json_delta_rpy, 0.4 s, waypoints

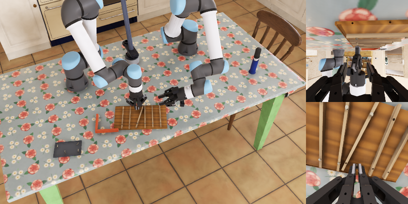R 452 -153 804, 1 0 -100, -17 -98 0, 6. L 512 -17 853, -39 -84 -37, 90 -43 1, 48. Camera 1603 -565 2151, -62 28 -73, 42 91 -1

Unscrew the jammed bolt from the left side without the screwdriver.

{"right": {"position": {"x": -0.3, "y": -0.2, "z": -0.1}, "rotation": {"roll": 0.1, "pitch": 0.1, "yaw": 0.0}, "grip": 0.24}, "left": {"position": {"x": -0.1, "y": -0.1, "z": 0.1}, "rotation": {"roll": 0.0, "pitch": 0.0, "yaw": -0.1}}}
